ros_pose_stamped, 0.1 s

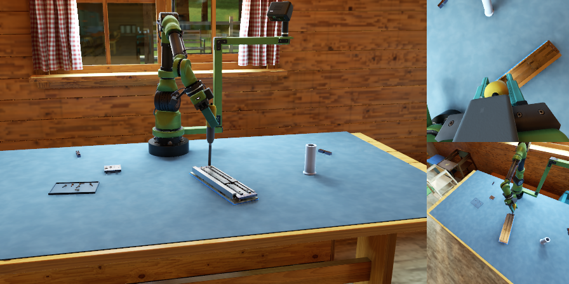R 309 128 193, 10 48 -87, 98 -21 0, 38. Camera 1844 -194 570, -94 20 -28, 20 98 0
pose: {position: {x: 0.3085, y: 0.1280, z: 0.1927}, orientation: {x: -0.752, y: -0.608, z: -0.197, w: 0.163}}
gripper: {position: 0.0381}

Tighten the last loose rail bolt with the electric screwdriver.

pose: {position: {x: 0.3085, y: 0.1280, z: 0.1937}, orientation: {x: -0.752, y: -0.608, z: -0.197, w: 0.163}}
gripper: {position: 0.0014}
